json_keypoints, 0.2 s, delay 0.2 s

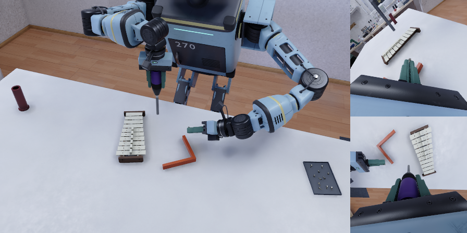R 491 -39 269, 0 -1 -100, 26 -96 1, 38. L 492 97 79, -1 -92 -39, -69 29 -67, 2. Base. Camera 1372 341 965, -70 -25 -67, -33 94 0
{"right": {"points": [491.3, -38.3, 389.2, 483.3, -11.6, 269.0, 498.4, -67.2, 269.4]}, "left": {"points": [492.2, 207.2, 125.9, 484.0, 100.0, 71.4, 499.0, 93.7, 86.0]}, "base": [0.0, 0.0, 0.000]}

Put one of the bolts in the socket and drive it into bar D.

{"right": {"points": [491.1, -38.4, 390.2, 487.8, -29.1, 270.1, 493.4, -49.8, 270.2]}, "left": {"points": [490.7, 161.5, 115.9, 481.9, 47.8, 77.4, 499.6, 45.2, 86.2]}}
